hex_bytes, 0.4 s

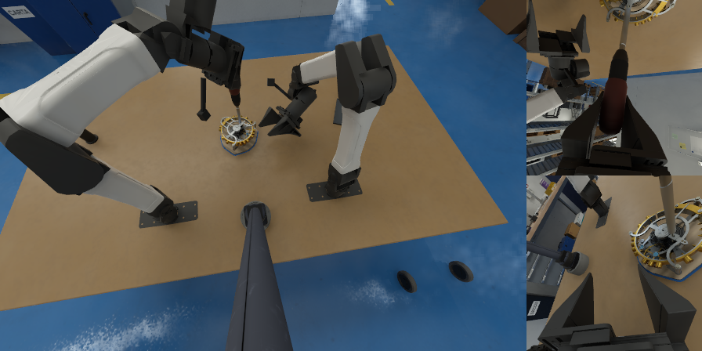R 9 502 391, -66 47 -58, -41 42 81, 75. L -89 372 449, 43 66 62, -82 0 57, 34. Camera 621, 0 92 39, 100 0 0

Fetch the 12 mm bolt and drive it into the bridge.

8048028018008008000158078048178077FD805ACD
